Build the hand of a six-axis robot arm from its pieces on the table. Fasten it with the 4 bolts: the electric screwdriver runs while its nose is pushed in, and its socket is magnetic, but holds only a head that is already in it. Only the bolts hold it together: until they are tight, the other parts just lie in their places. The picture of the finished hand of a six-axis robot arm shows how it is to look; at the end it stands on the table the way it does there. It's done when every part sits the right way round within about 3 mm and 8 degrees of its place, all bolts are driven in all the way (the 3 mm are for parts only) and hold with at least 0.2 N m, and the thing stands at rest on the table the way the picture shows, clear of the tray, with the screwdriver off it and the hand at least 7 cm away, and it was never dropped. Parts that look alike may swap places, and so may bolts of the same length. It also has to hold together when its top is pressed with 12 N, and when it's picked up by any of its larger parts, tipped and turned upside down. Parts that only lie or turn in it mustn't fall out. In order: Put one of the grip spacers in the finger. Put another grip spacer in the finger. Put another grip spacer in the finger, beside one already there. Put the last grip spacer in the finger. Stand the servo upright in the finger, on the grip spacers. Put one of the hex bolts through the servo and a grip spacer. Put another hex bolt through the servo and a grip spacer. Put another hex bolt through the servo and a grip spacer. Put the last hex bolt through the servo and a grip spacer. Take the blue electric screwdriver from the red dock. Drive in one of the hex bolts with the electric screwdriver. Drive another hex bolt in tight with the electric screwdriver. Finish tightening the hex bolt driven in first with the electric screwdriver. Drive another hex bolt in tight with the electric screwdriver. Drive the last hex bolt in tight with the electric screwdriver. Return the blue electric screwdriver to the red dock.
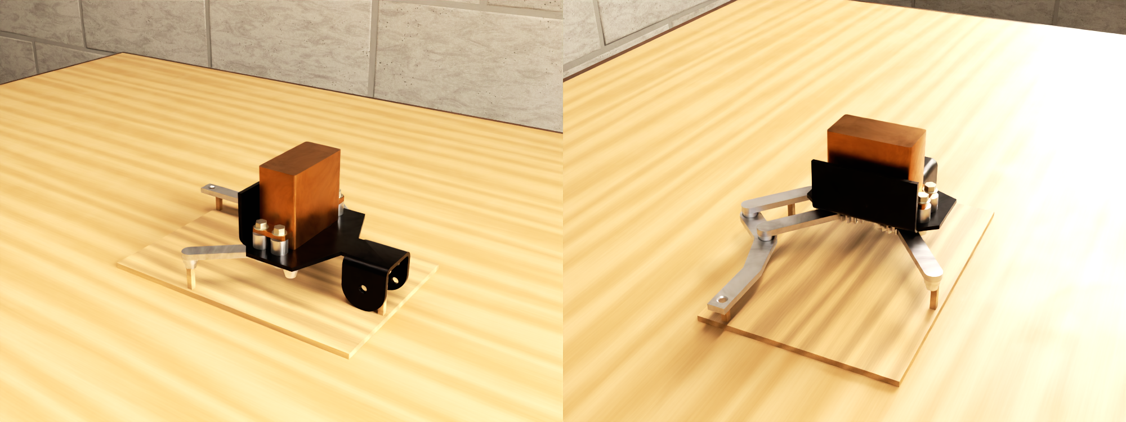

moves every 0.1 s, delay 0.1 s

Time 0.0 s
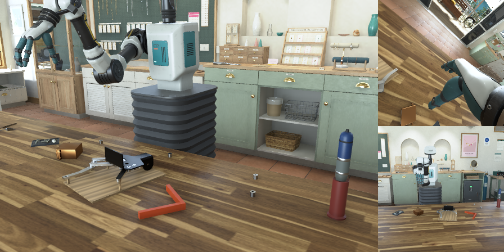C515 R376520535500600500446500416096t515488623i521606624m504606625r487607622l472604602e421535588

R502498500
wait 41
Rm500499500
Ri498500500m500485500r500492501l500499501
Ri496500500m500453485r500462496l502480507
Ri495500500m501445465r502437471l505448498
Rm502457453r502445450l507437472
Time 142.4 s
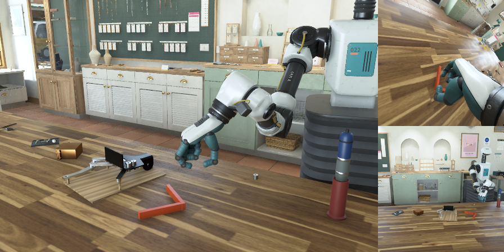C515 R509579450500600500401500484015t517526607i517568608m506544574r490541566l479539559e576565513

B481545458
B479550453
B478555449
B478557447
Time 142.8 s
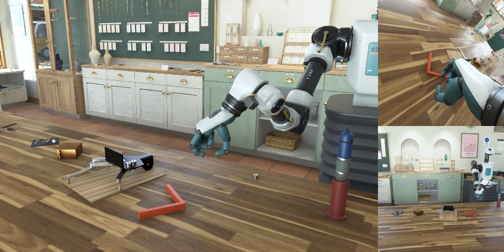C515 R519580470500600500400500498015t517526607i517568608m506544574r490541566l479539559e594565524

B478558447
B477558446
B477558446
B478554449
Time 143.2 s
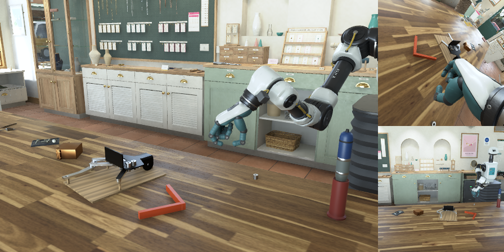C515 R535579492500600500401500514015t517526607i517568608m506544574r490541566l479539559e616565534

B480550453
B481546457
B484540463
B486533469
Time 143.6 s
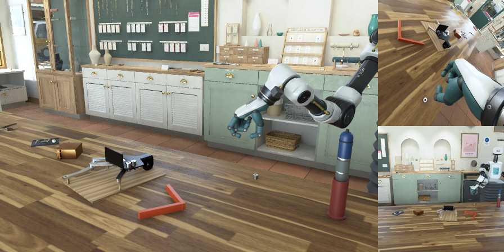C515 R550579508500600500403500526015t517526607i517568608m506544574r490541566l479539559e636565539

B489525476
B492518483
B496509491
hold
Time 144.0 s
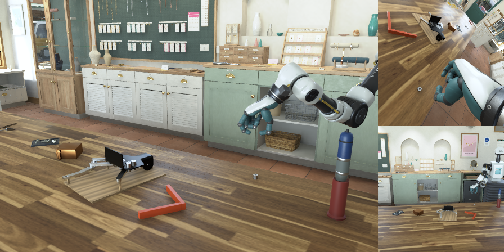C515 R557579514500600500405500531015t517526607i517568608m506544574r490541566l479539559e644565541

hold
hold
hold
hold
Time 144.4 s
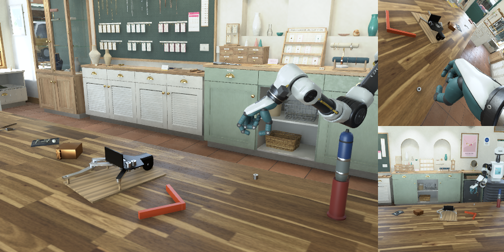C515 R556580514500600500405500531015t517526607i517568608m506544574r490541566l479539559e644565540

hold
hold
hold
hold
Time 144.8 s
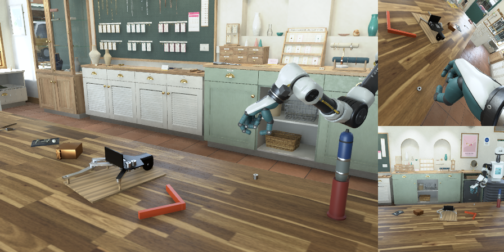C515 R556580514500600500405500531015t517526607i517568608m506544574r490541566l479539559e644565540

hold
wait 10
R502500500
R502509498
R502520497
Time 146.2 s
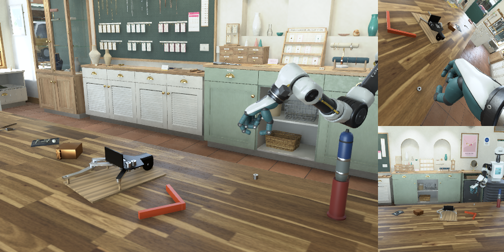C515 R556580514500600500405500531015t517526607i517568608m506544574r490541566l479539559e644566540

R503530495500499500500
R504536494
R504541494500499500500
R503543495500499500500
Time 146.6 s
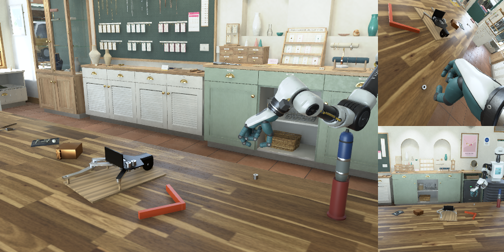C515 R557594512500600501405500530015t517526607i517568608m506544574r490541566l479539559e649569541

R502540497
R502535499500499501500
R502527500
R502522500
